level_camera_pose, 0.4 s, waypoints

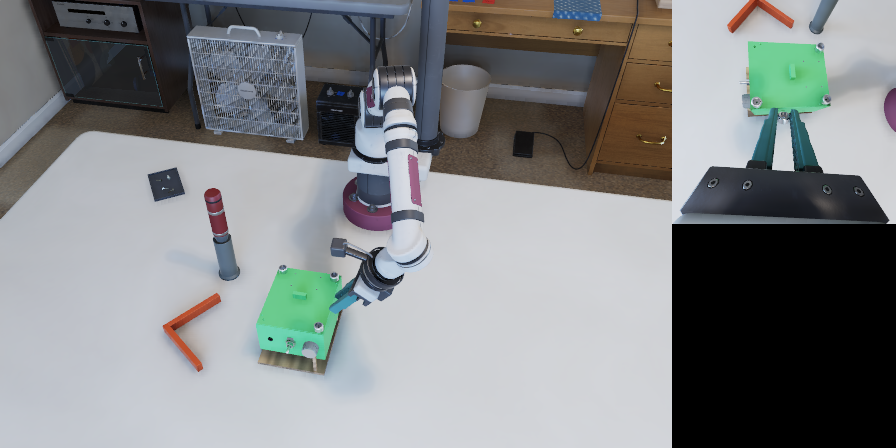R -25 885 750, -47 83 29, 37 -11 92, 17. Camera 1787, -2 68 73, 100 3 0
R494721437453583529537489592017

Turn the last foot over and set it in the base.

R471719436428553545550495586011
